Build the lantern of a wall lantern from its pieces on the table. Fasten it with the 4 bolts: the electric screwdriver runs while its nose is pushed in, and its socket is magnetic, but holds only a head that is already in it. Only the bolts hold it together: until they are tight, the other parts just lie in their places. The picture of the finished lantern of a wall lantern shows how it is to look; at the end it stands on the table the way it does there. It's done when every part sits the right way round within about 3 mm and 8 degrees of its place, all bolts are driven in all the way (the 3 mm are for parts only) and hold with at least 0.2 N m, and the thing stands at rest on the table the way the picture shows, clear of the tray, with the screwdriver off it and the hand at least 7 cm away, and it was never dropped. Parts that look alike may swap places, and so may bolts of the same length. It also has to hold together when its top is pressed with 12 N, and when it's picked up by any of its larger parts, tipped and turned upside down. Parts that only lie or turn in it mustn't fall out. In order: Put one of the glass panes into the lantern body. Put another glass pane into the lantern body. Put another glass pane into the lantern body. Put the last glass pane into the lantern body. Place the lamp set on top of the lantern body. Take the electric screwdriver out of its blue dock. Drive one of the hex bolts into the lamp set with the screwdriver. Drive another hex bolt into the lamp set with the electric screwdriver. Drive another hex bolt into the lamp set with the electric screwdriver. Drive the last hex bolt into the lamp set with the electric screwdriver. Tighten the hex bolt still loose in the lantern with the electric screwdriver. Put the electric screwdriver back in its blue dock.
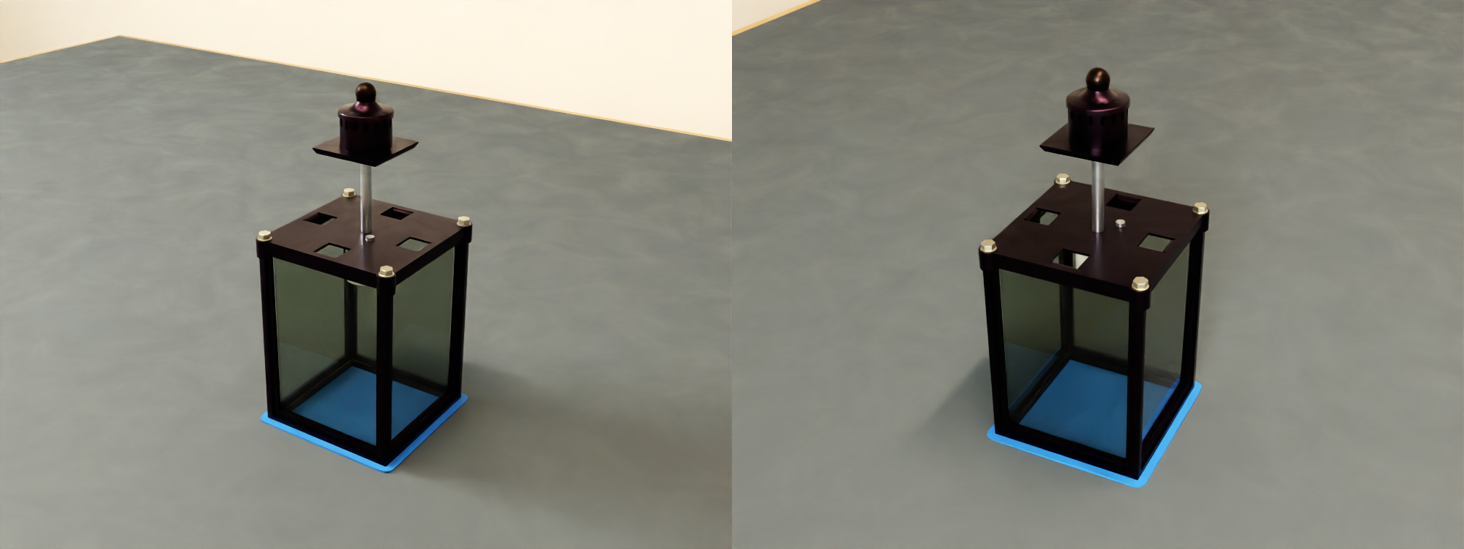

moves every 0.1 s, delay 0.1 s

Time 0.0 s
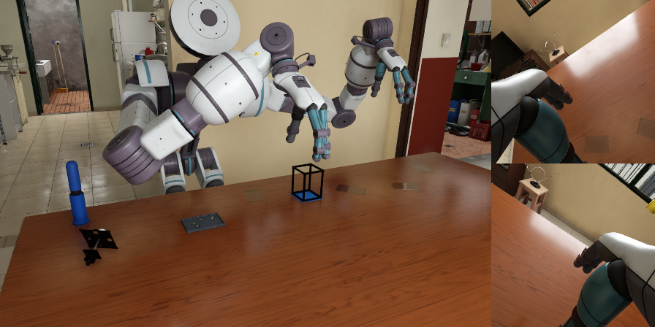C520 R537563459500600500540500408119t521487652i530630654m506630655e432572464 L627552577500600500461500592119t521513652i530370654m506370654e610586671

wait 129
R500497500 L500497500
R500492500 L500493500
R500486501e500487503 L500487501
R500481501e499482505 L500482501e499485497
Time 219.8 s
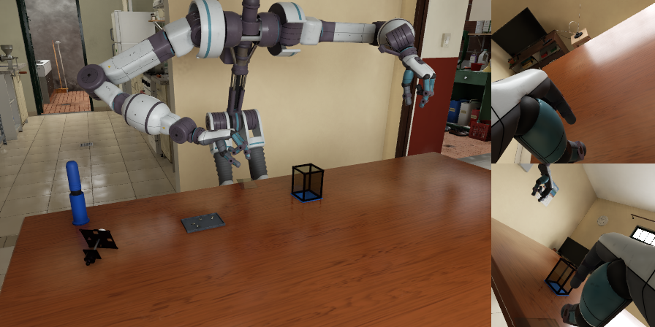C520 R496609569561574471569433473016t521533653i523583655m509554593e347547630 L657559588500600500445500583019t521469653i523415655m508446593e666499724

R494510525491519483500
R494512526489521483500
R497516525487522483500
R500518522486522484500
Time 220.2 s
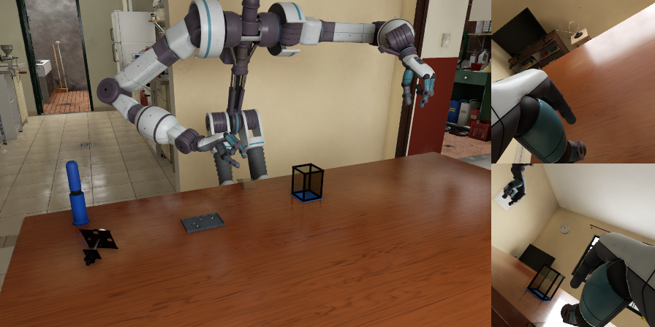C520 R494612578565555447544416468016t521533653i523584655m509554593e353563662 L657559588500600500445500583019t521469653i523415655m508446593e666499724

R502521519485523485500e550541557
R503524517484523487500
R505528514483523488500
R508530511483523490500
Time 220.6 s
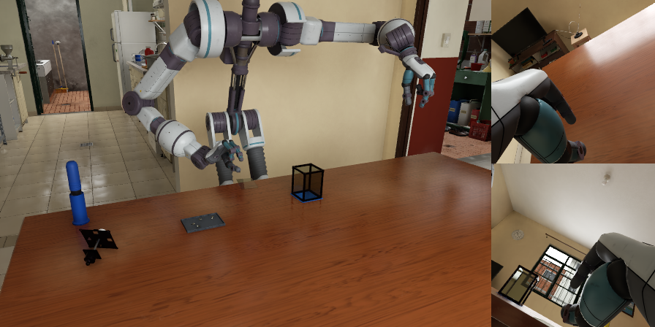C520 R493619584552528419517404477016t521533653i523584655m509554593e371578686 L657559588500600500445500583019t521469653i523415655m508446593e666499724

R510529508484521492500
R511527505486518494500
R509522501490513496500
R507516499494509497500
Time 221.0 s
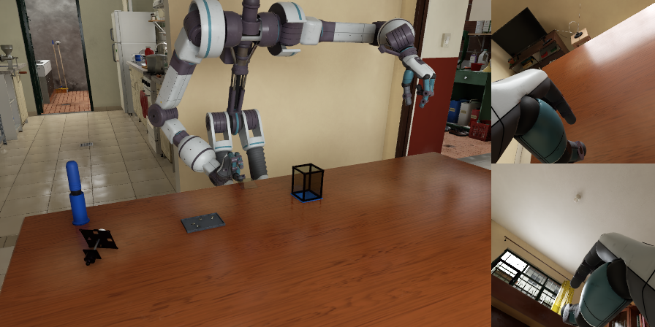C520 R495630587530505405502400496016t521533653i523584655m509554593e397594696 L657559588500600500445500583019t521469653i523415655m508446593e666499724

R504508498497505499500
hold
R501500500500500500500
hold
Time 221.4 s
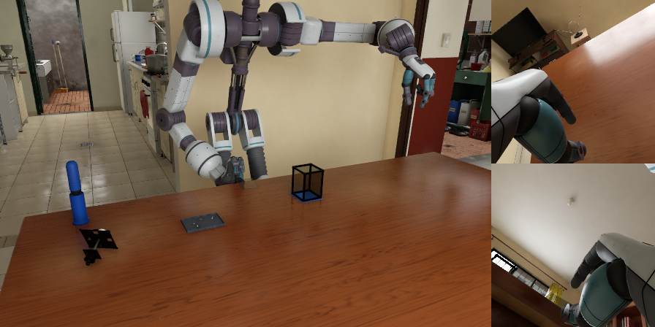C520 R496632587524500403501400500016t521533653i523584655m509554593e407598696 L657559588500600500445500583019t521469653i523415655m508446593e666499724

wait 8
R500500499
R501501497
R502501493
R503501490
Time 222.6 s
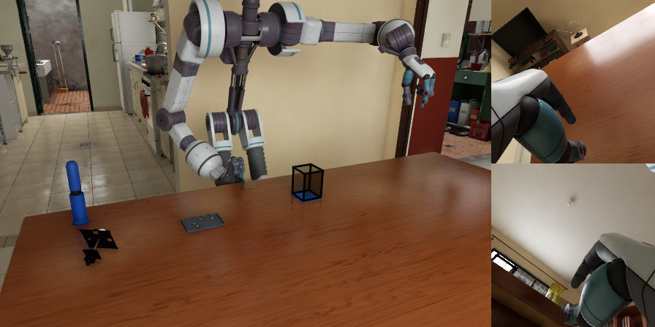C520 R497632586524500403501400500016t521533653i523584655m509554593e407598696 L657559588500600500445500583019t521469653i523415655m508446593e666499724

R503501487
R503501487
R503500488
R502499492
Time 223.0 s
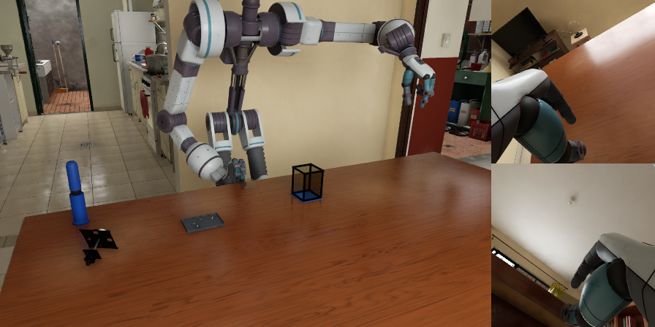C520 R498633581524500403500400500016t521533653i523584655m509554593e408600693 L657559588500600500445500583019t521469653i523415655m508446593e666499724

R501499495
hold
R500500499
Rt500501500i500499500
Rt500504500i500496500
hold
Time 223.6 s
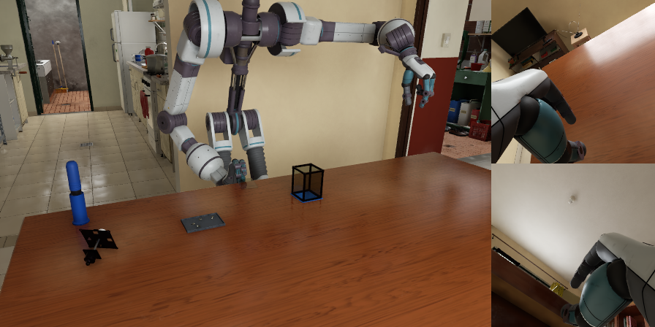C520 R498633579524501403501400500016t521533653i523583655m509554593e409601692 L657559588500600500445500583019t521469653i523415655m508446593e666499724

Ri500496500
Rt500503500i500496500
Ri500496500
Rt500503500i500496500
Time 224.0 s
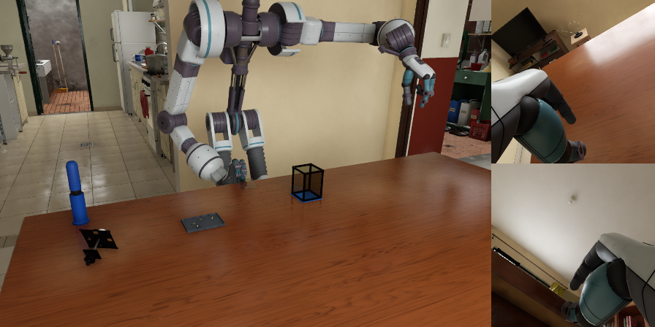C520 R498633579524501403501400500010t521537653i523579655m509554593e409601692 L657559588500600500445500583019t521469653i523415655m508446593e666499724

Rt500503500i500496500
Ri500496500
Rt500503500i501495500
Ri501495500
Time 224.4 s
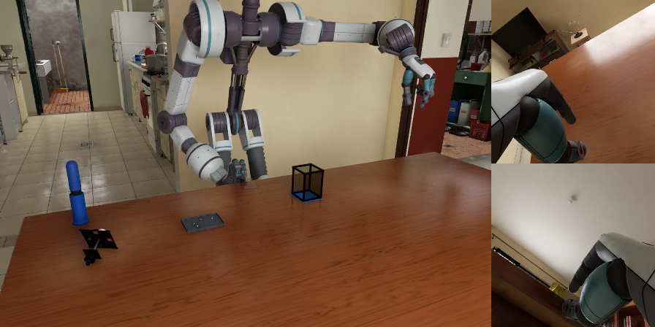C520 R498633579524501403501400500004t521540653i524574655m509554593e409601692 L657559588500600500445500583019t521469653i523415655m508446593e666499724

Rt500503500i501495500
Rt500503500i500495500
Ri500495500
Rt500503501
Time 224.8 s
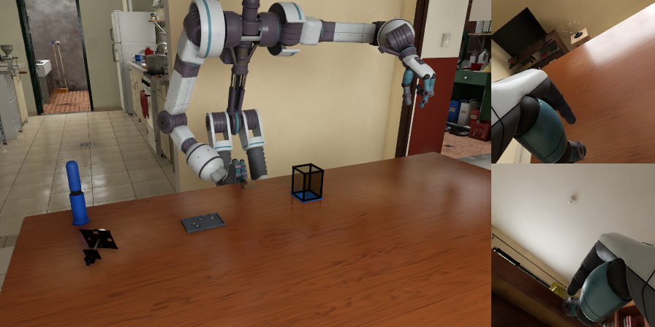C520 R498633579524501403501400500000t522543653i525568655m509554593e409601692 L657559588500600500445500583019t521469653i523415655m508446593e666499724

Rt500503501
Rt500504500
R500499500t500502499i501497499
R500498500t500506498i501492498m500500498
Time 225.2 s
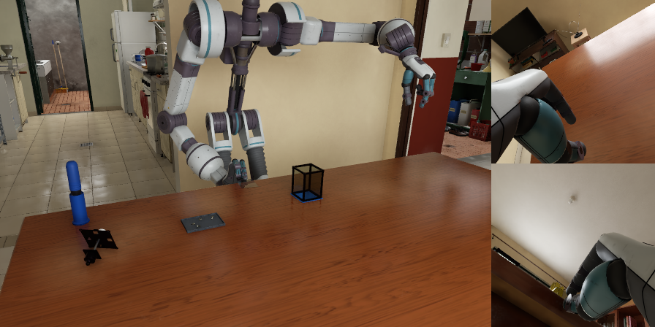C520 R498633579524501403501400500000t522546654i525566655m509554593e409601692 L657559588500600500445500583019t521469653i523415655m508446593e666499724

R500497500t501511496i502487495m500499496
R500494500t501514495i502485494
R499490500m500500496
R499485500m500500496
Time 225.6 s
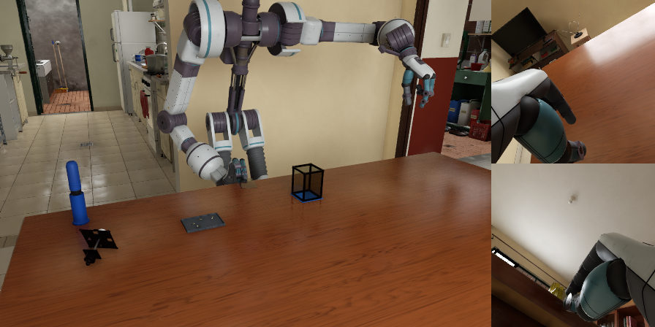C520 R499631579524500403500400500000t522547653i525563655m509554590e409601692 L657559588500600500445500583019t521469653i523415655m508446593e666499724

R499481500m500500496e491496503
R500480500m500500496
R500484500m500500496
R500488500m500500496
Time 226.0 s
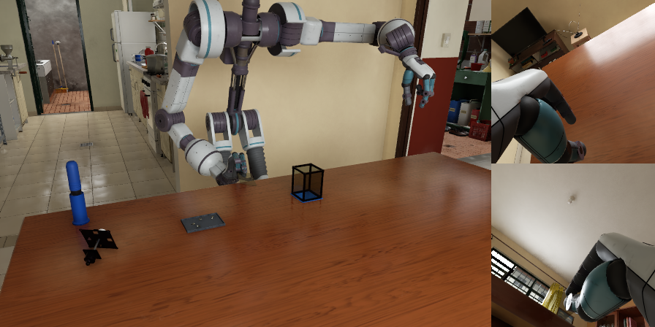C520 R498625579524501403501400499000t521548652i525563654m509554585e406599694 L657559588500600500445500583019t521469653i523415655m508446593e666500724

Rt502512496m500500496
R500498500m500501497
hold
Rm500502499
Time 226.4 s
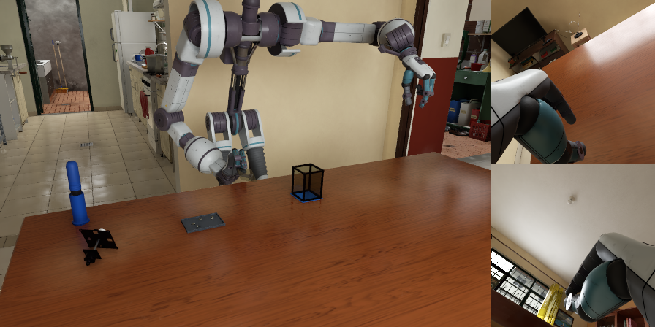C520 R498621579524501403501400499000t521548652i525563654m509555580e405598695 L657559588500600500445500583019t521469653i523415655m508446593e666500724

Rm500501499
Ri502487495
hold
Rt503512496
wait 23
Rt503512496
hold
hold
hold
hold
hold
hold
hold
hold
Rt504513496
hold
R499498498501498500500
R493490492504494501500
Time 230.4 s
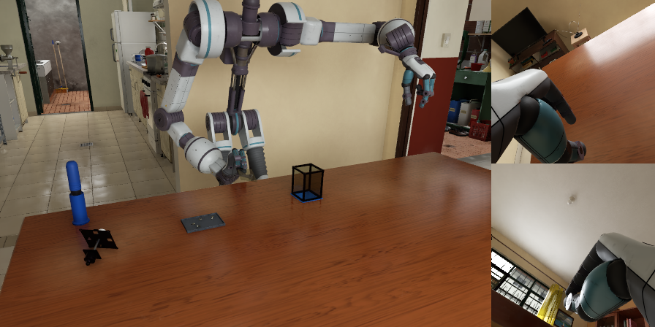C520 R498621579524501403501400500000t522548653i525563655m509556579e405598695 L657559588500600500445500583019t521469653i523415655m508446593e666500724

R487480485507489503500
R485473480510484505500
R486469478512480507500
R488467477514478508500
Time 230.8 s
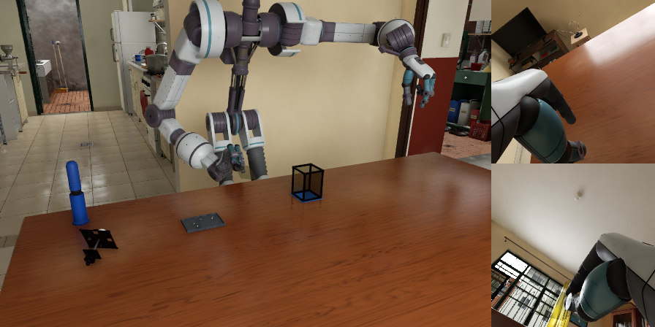C520 R495615574537510407505401491000t522548653i525563655m509556579e392593691 L657559588500600500445500583019t521469653i523415655m508446593e666500724

R493466477514477510500
R499467477514476511500
R506469475514477513500e447458434
R513470474514478515500
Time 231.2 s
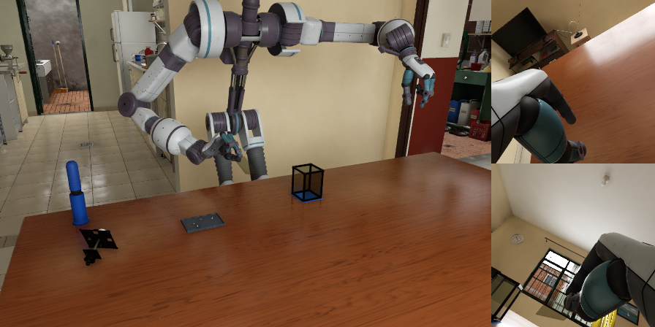C520 R493604566560533427523405477000t522548653i525563655m509556579e366577673 L657559588500600500445500583019t521469653i523415655m508446593e666500724

R518470474513479516500
R523470476511481516500
R527471477510483515500
R528474478508485515500
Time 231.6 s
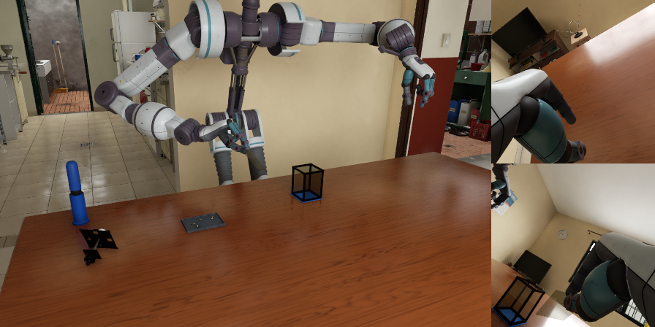C520 R501593557567557453550418472000t522548653i525563655m509556579e355565646 L657559588500600500445500583019t521469653i523415655m508446593e666500724

R527476477507486514500e510493436
R526478478506488514500e519503444
R527477479506488514500e530516451
R528477479505488514500e541526454
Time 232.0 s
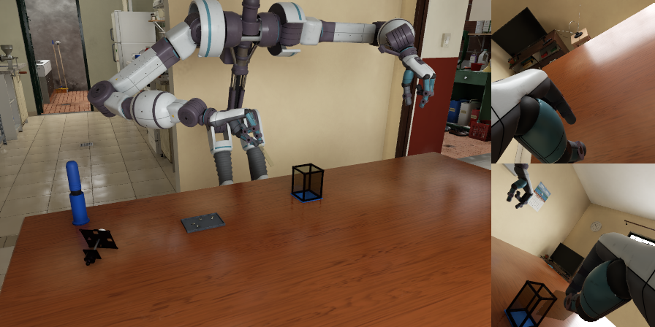C520 R511585549561574472570433476000t522548653i525563655m509556579e359563622 L657559588500600500445500583019t521469653i523415655m508446593e666499724

R530477480505488514500e550529453
R531480481504489515500e557528450
R532482481503490515500e564524449
R533484483503489516500e569519448
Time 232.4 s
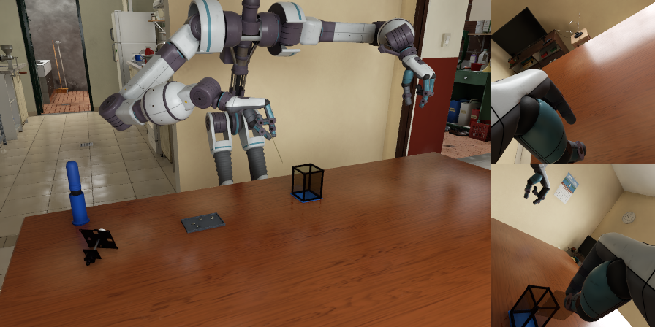C520 R523577542549586486585449484000t522548653i525563655m509556579e378574603 L657559588501600500445500583019t521469653i523415655m508446593e666499724

R536485485503488518500e575511445
R537488487502488520500e578503444
R540493491501487522500e575490444
R540498497500486524500
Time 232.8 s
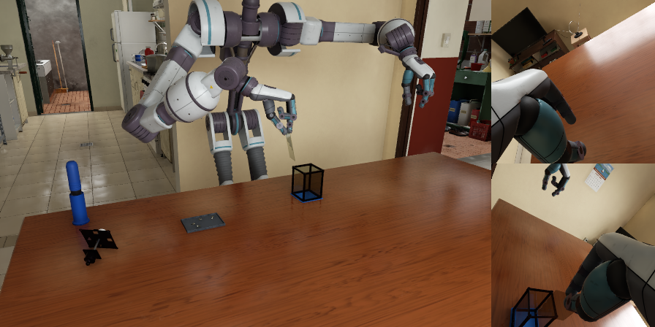C520 R536572536528596495596471498000t522548653i525563655m509556579e408580582 L657559588500600501445500583019t521469653i523415655m508446593e666500724

R535502501499487522500
R528506504499489519500
R519507504499492513500
R512505504498495509500
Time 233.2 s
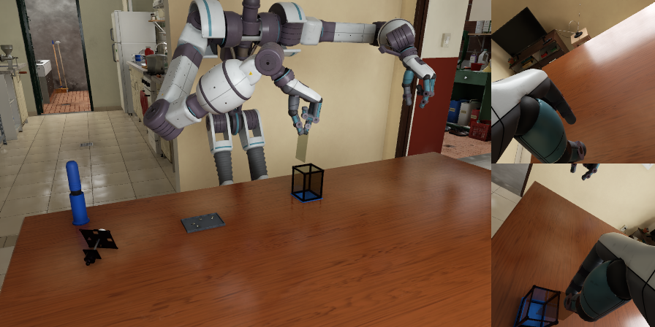C520 R549573536500600497599501515000t522548653i525563655m509556579e431571564 L657559588500600501445500583019t521469653i523415655m508446593e666499723

hold
R501501502500499502500
hold
hold
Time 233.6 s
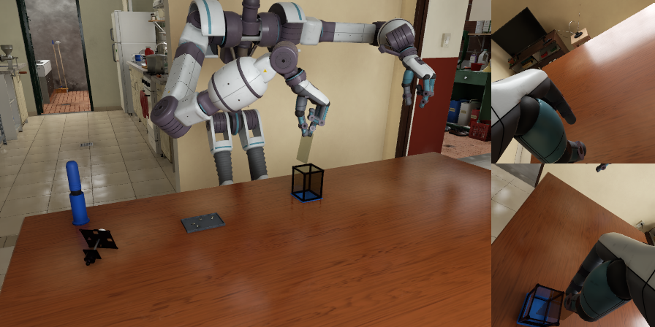C520 R551574537491599495597510520000t522548653i525563655m509556579e437568561 L657559588500600500445500583019t521469653i523415655m508446593e666499724

hold
hold
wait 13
R500501500
R500503500
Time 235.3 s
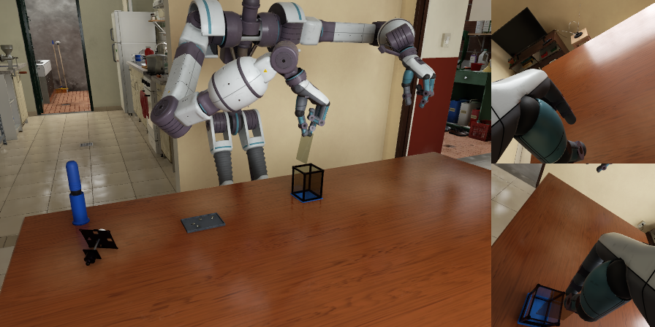C520 R551574537491600496597510520000t522548653i525563655m509556579e437568561 L657559588500600500445500583019t521469653i523415655m508446593e666499724

R500505500
R500506500500500499500t504512496
R500507500
R500509500
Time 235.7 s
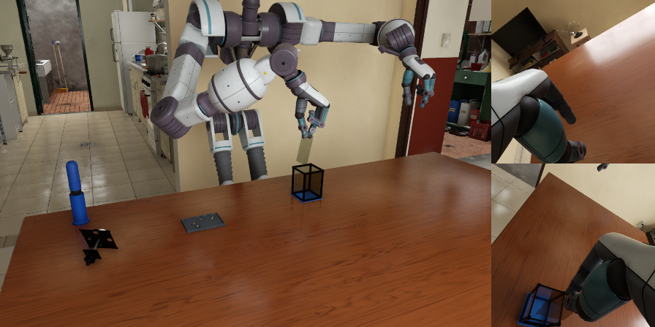C520 R552576537492600496598509520000t522548653i525563655m509556579e437569562 L657559588500600500445500583019t521469653i523415655m508446593e666499724

R500511500501500500500
R500514501
R500516501
R499519500
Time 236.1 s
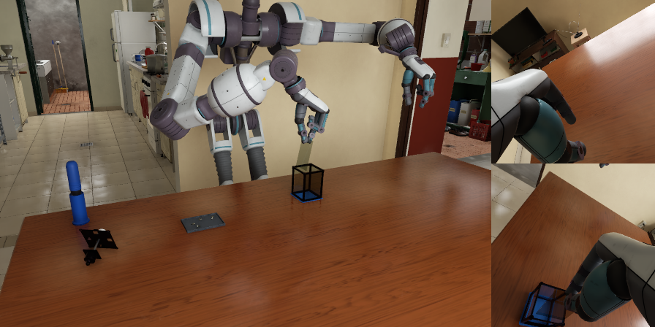C520 R552581537492600497598509520000t522548653i525563655m509556579e436571563 L657559588500600500445500583019t521469653i523415655m508446593e666499724

R499523499
R500526500
R500527500
R500528500
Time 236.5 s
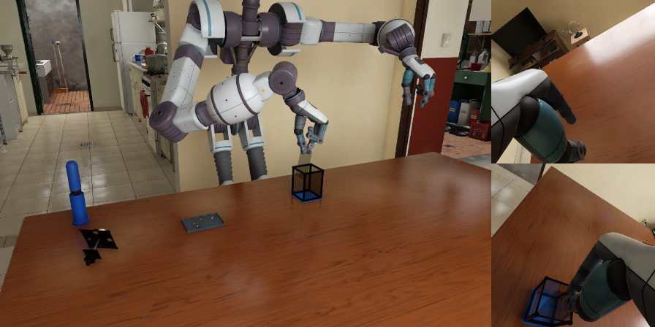C520 R551590537492600497597509520000t522548653i525563655m509556579e434574566 L657559588500600500445500583019t521469653i523415655m508446593e666499724

R500527499
R500524499
R499519500
R499515501
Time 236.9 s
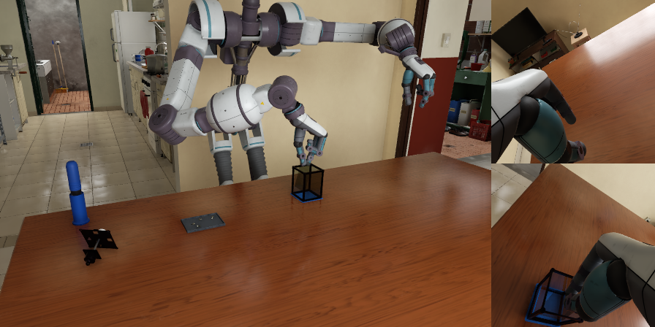C520 R551600537492600497598509520000t522548653i525563655m509556579e433577570 L657559588500600500445500583019t521469653i523415655m508446593e666499724

R499509500
R500506500
hold
hold
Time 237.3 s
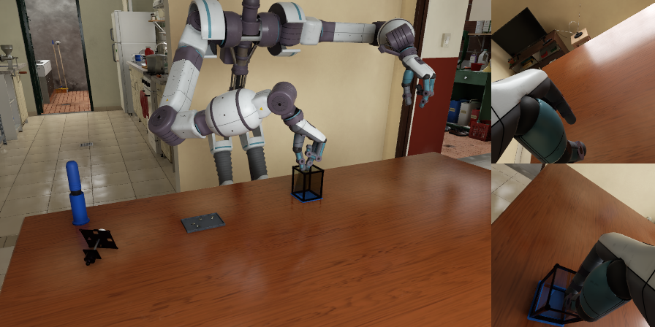C520 R551605537492600497598509520000t522548653i525563655m509556579e432579571 L657559588500600500445500583019t521469653i523415655m508446593e666499724

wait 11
R499501500
R499502500
R499503500
R500503500
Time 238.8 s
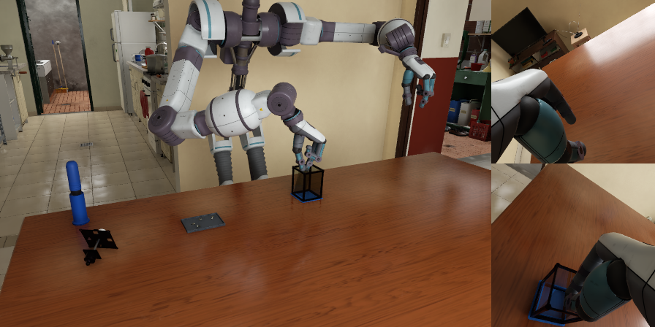C520 R551605537492600497598509520000t522548653i525563655m509556579e431579571 L657559588500600500445500583019t521469653i523415655m508446593e666499724

R500503500
R500503500
R500502500
R500502500
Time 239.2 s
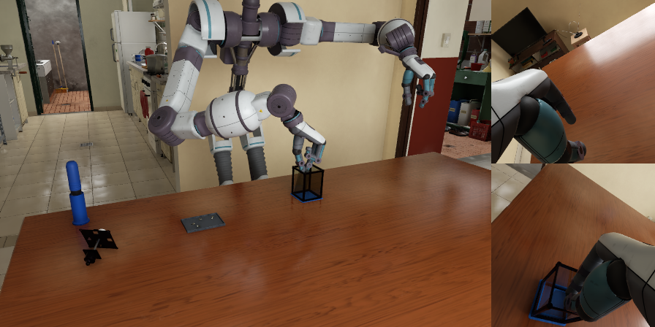C520 R551606537492600497598509520000t522548653i525563655m509556579e431579572 L657559588500600500445500583019t521469653i523415655m508446593e666499724

R500500500
hold
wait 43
R501500500498500503500
R502500501497500507500
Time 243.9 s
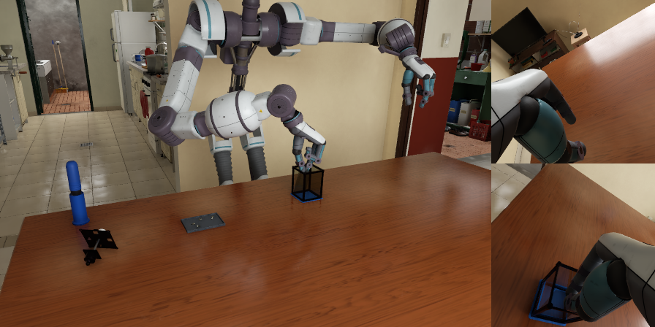C520 R551606537492600497598509520000t522548653i525563655m509556579e431579572 L657559588500600500445500583019t521469653i523415655m508446593e666499724

R503501501496500509500t504512496
R503501501495500510500
R503501501495500510500
R503501501496500509500t504510497i502489496
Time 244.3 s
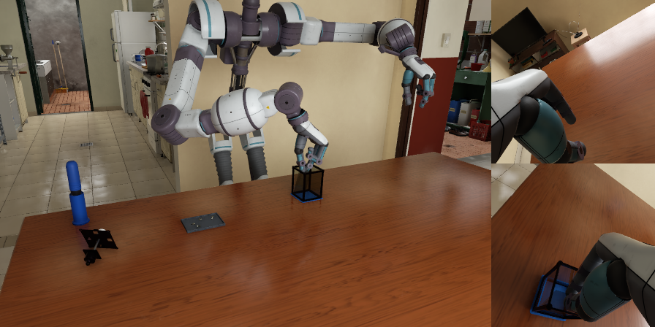C520 R551607537481598491596520519000t522548653i525563655m509556579e435577569 L657559588500600500445500583019t521469653i523415655m508446593e666499724

R502501501498500506500t501504499i500496499
R501501501499500504500t500499500i500501500
R501500500499500502500
Ri500501500
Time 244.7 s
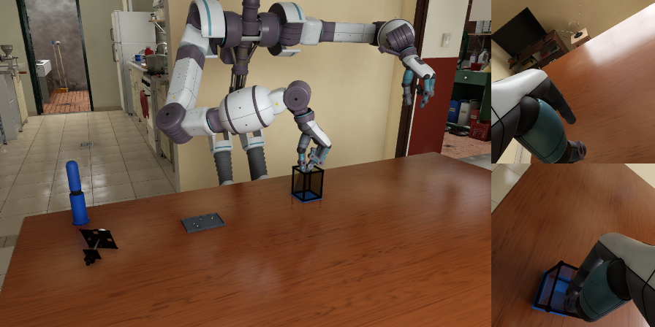C520 R552607537472595488594530519000t522546653i525564655m509556579e440575567 L657559588500600500445500583019t521469653i523415655m508446593e666499724

Rt501501499i499504500
R500500500499500501500t501500499i499506500
R500497501498500505500t501501499i499508500
R501495501497500508500t501505499i500503500
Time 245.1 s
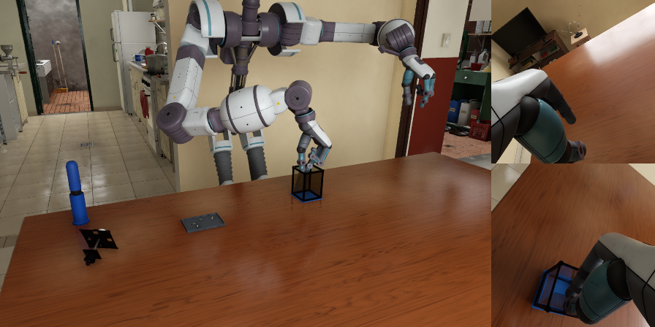C520 R552607537471595487593531518000t521544653i525563655m509556579e440575566 L657559588500600500445500583019t521469653i523415655m508446593e666499724

R502493500496499509500t500501500i499503500m500500501
R501494500496498509500t499496500i499505500m500500502
R498494499497497507500t499491501i499509500m500497506
R495495499499496505500t499488501i498512500m500499509
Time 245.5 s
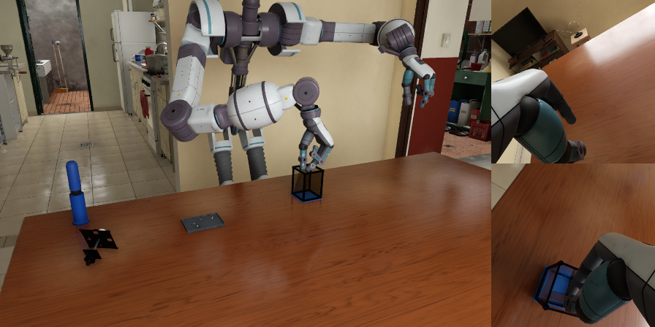C520 R552604537461590482589542518000t522545652i525569654m509556579e445572563 L657559588500600500445500583019t521469653i523415655m508446593e666499724

R494497498500495502500m500499505
R493498498501495501500t500499500i500502500m500500503
R492499497501494500500t501498500i500502500m500500503
R492499496502493498500t500496500i499505500
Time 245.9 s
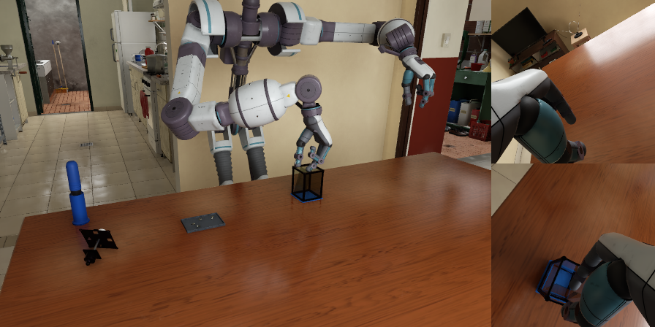C520 R549603537458588478586546523012t521535653i523580654m509554587e445570561 L657559588500600500445500583019t521469653i523415655m508446593e666499724

R491500495503492495500i499506500
R490502495505492493500m499500503
R489505495505493491500
R490508496506495489500m500500503
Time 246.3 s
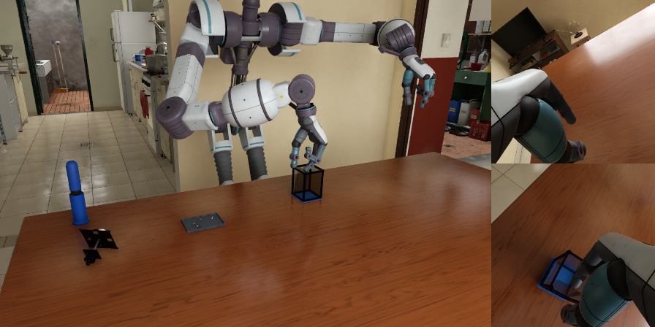C520 R546603535466591477585540533018t521531653i523585655m509554590e440569562 L657559588500600500445500583019t521469653i523415655m508446593e666499724

R492510496505497488500
R493512497505499489500
R494510498504500492500
R494507497
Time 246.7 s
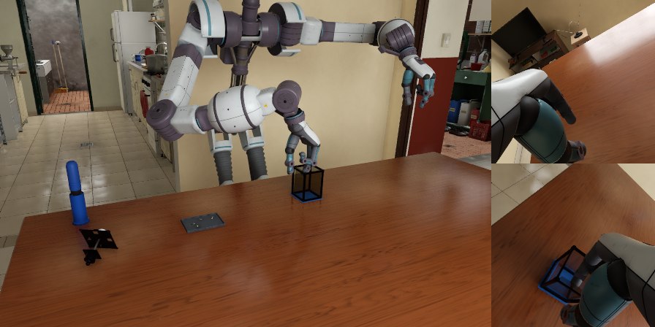C520 R544607534481597483588524540019t521531653i523585655m509554593e431573566 L657559588500600500445500583019t521469653i523415655m508446593e666499724

R496504498
hold
R500501500
R502500500
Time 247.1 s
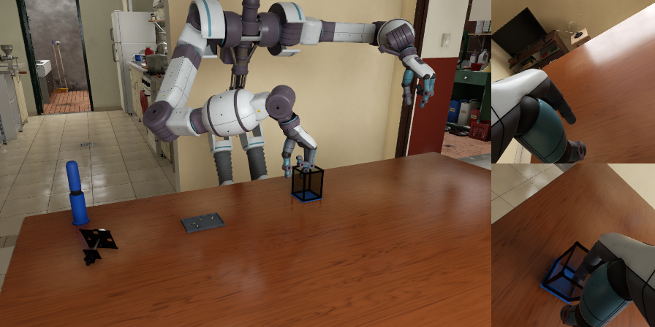C520 R542609533484598485589520540019t521531653i523586655m509554593e428574568 L657559588500600500445500583019t521469653i523415655m508446593e666499724

R503499501
R503498501
hold
hold
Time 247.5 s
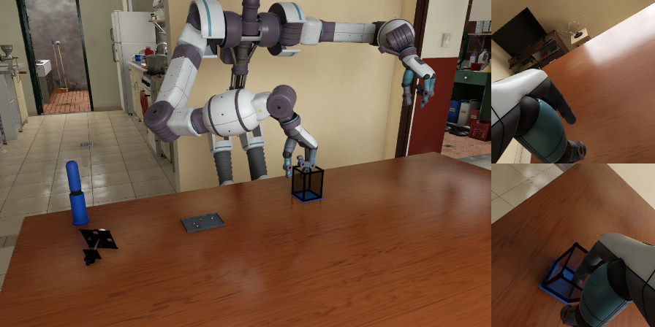C520 R543609533484598485589521540019t521531653i523586655m509554593e429574567 L657559588500600500445500583019t521469653i523415655m508446593e666499724

hold
R501500500
hold
hold
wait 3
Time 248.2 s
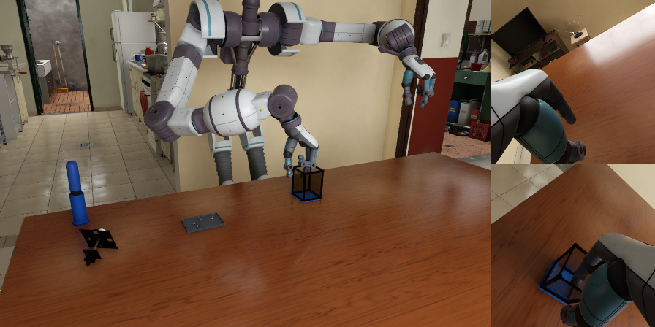C520 R543609533484598485589521540019t521531653i523586655m509554593e429574567 L657559588500600500445500583019t521469653i523415655m508446593e666499724

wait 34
R500499500
R500495501
R501489501
R501483501
R501480500
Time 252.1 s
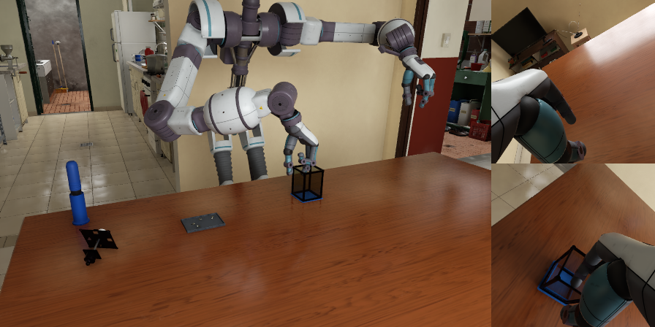C520 R543606533484598485589521540019t521531653i523586655m509554593e430573567 L657559588500600500445500583019t521469653i523415655m508446593e666499724

R501478500
R501479500
R501483500
R500490500
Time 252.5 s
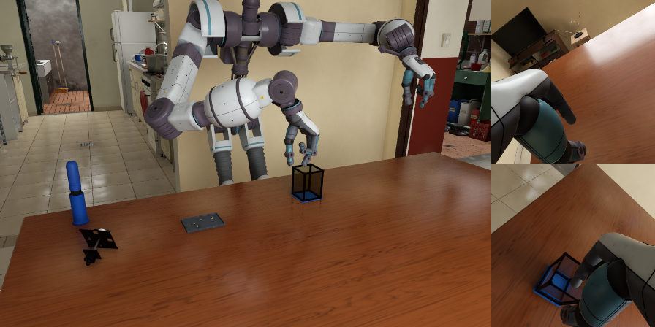C520 R544597533484598485589521540019t521531653i523586655m509554593e431571564 L657559588500600500445500583019t521469653i523415655m508446593e666499724

R500495500
R500498500
hold
hold
hold
